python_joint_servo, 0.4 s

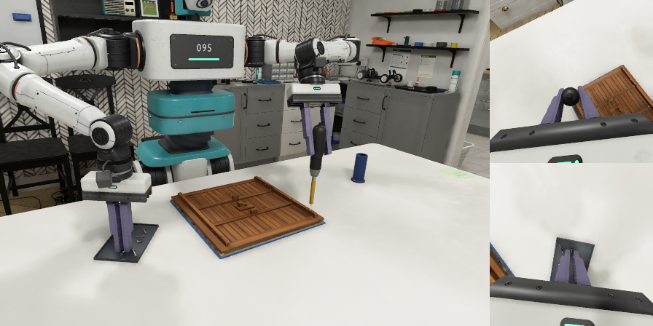R joints 83 61 -105 102 -98 70 75, 435 -327 19, 0 0 -100, -53 -85 0, 8. L joints 94 46 -92 115 -110 71 -128, 527 139 202, 46 -16 -87, -34 -94 0, 34. Torso joints 347. Base. Camera 1107 -431 457, -80 49 -35, 51 86 3
right.servo_j([1.441, 1.063, -1.831, 1.775, -1.718, 1.224, 1.305])
right.gripper.move(0.008)
left.servo_j([1.648, 0.809, -1.605, 1.999, -1.912, 1.239, -2.230])
left.gripper.move(0.034)
torso.move(0.347)
base.move(0.000, 0.000, 0.000)

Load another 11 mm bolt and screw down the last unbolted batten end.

right.servo_j([1.431, 1.058, -1.833, 1.766, -1.724, 1.213, 1.304])
right.gripper.move(0.000)
left.servo_j([1.638, 0.811, -1.610, 1.999, -1.923, 1.231, -2.229])
left.gripper.move(0.000)
